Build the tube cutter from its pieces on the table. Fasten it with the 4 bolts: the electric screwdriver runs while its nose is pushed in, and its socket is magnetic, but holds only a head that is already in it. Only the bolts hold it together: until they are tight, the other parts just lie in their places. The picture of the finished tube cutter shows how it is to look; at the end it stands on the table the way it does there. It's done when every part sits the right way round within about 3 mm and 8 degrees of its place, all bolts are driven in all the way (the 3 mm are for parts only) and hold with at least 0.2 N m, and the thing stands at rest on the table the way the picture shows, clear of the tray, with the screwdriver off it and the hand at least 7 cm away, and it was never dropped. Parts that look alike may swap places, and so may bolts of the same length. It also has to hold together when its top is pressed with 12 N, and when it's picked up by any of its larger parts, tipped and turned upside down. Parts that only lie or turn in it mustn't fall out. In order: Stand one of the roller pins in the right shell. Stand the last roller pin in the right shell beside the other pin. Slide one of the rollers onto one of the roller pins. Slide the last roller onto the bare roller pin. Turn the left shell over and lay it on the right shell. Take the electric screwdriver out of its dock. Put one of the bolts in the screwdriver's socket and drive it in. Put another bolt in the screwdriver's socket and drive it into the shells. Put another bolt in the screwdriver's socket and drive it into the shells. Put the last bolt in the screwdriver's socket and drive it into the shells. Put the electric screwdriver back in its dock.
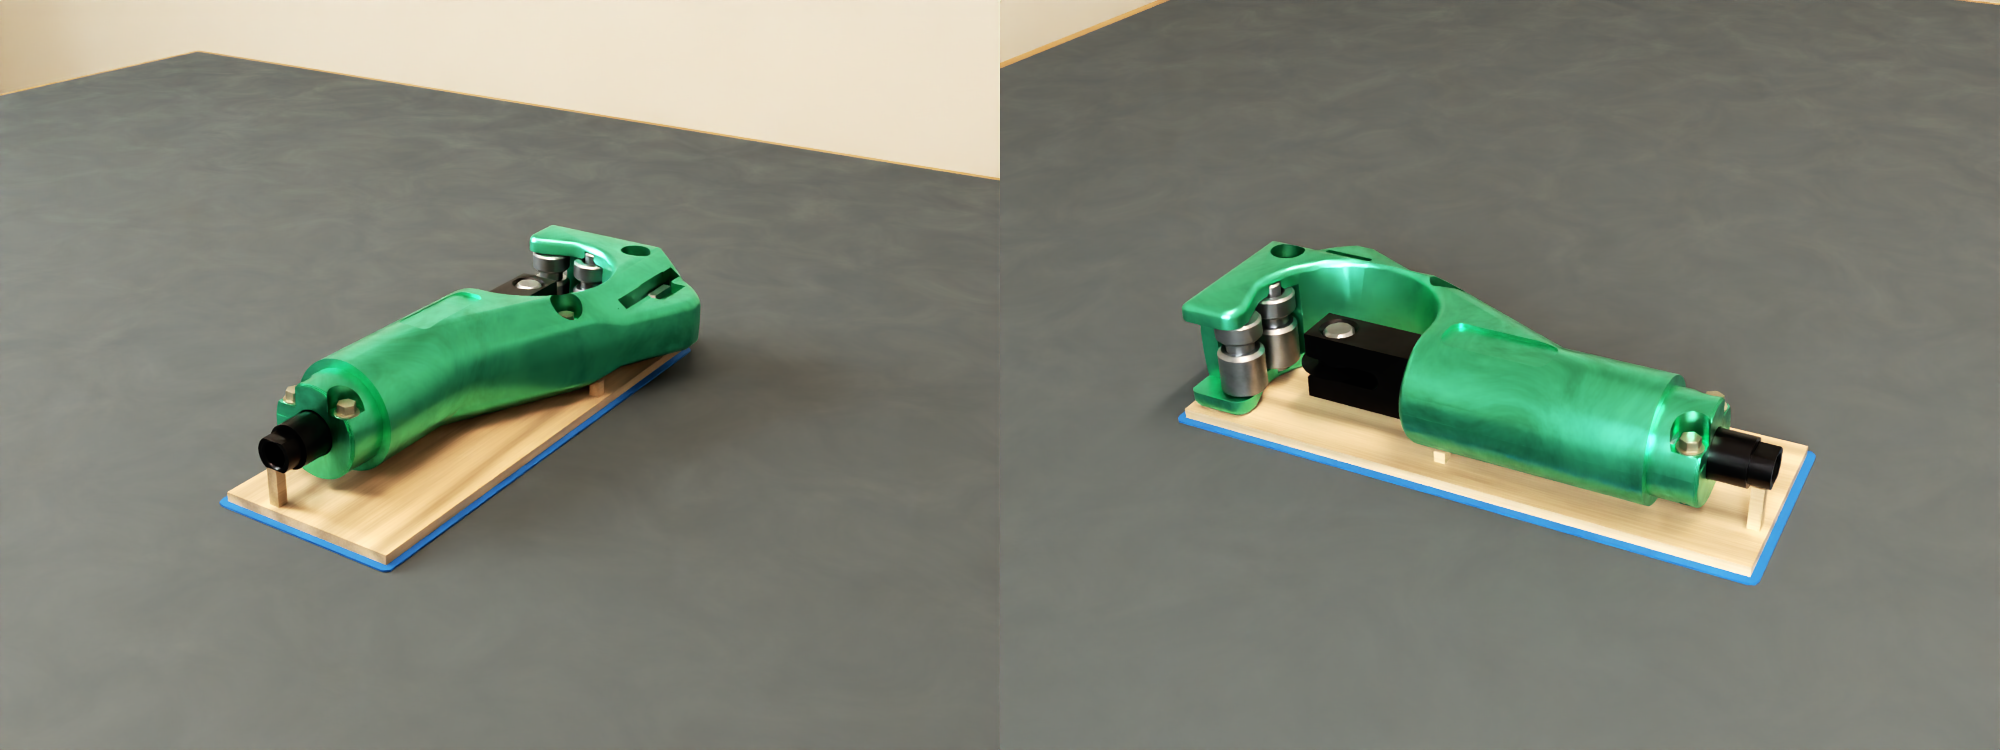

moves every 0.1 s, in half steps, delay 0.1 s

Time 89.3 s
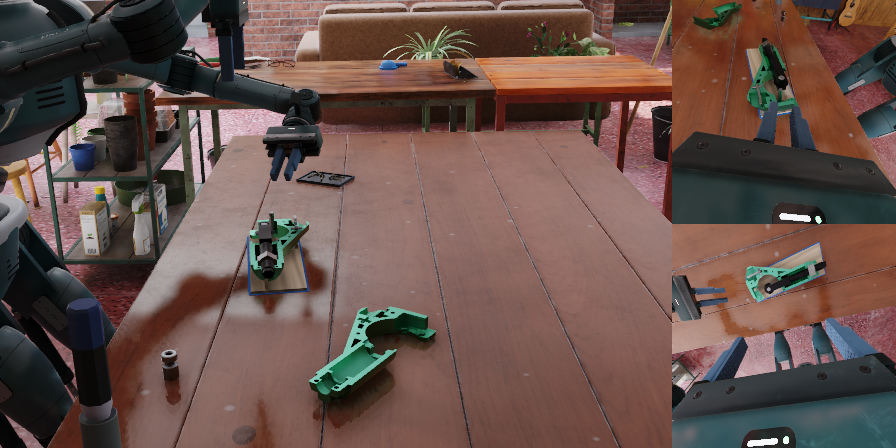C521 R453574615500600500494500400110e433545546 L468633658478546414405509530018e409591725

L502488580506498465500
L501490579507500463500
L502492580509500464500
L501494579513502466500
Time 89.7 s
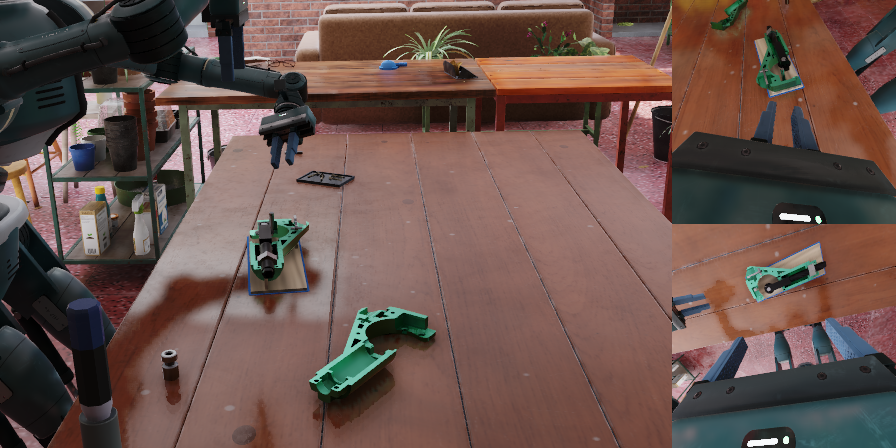C521 R453574615500600500494500400110e433545546 L468630674491553416410532529022e400586733

L501494577514502467500
L501494574514504467504
L498498575514504469500
L498498575514504469500
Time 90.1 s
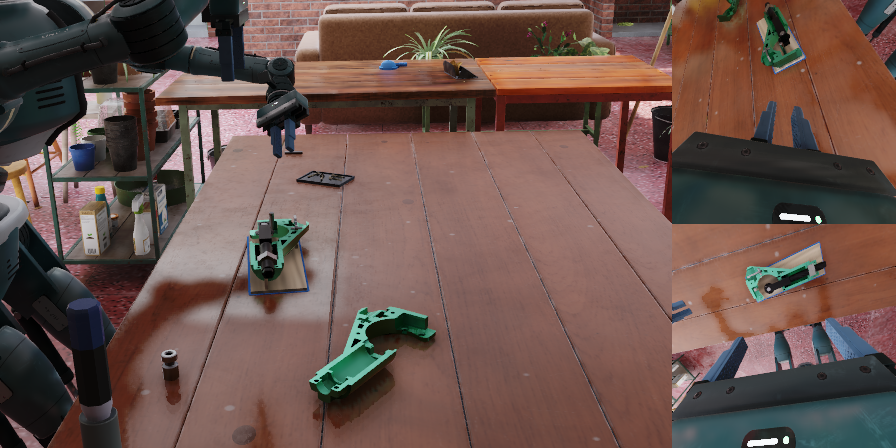C521 R453574615500600500494500400110e433545546 L469629690504562422420550535026e391581738

L499498578515502470497
L499498578517504471500
L499500578521506472500
L501500579522506473500
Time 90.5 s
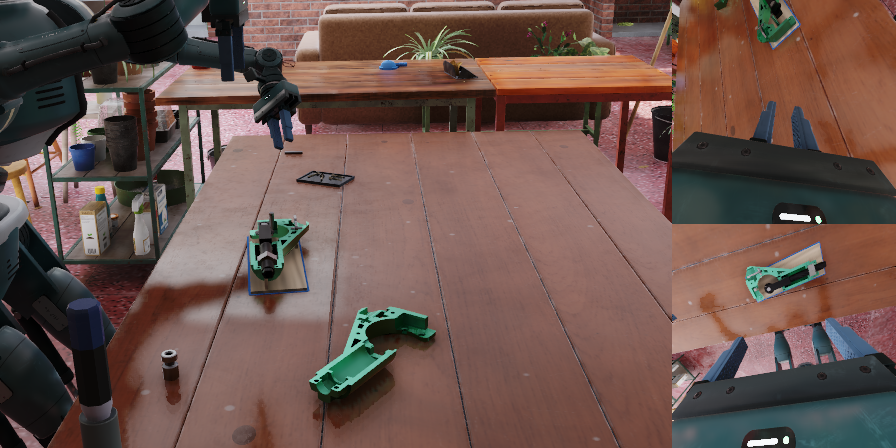C521 R453574615500600500494500400110e433545546 L468628706517568428434562543023e384576742

L500500580522506473500
L497502581522506473500
L498504580522508473500
L499506578523508476500
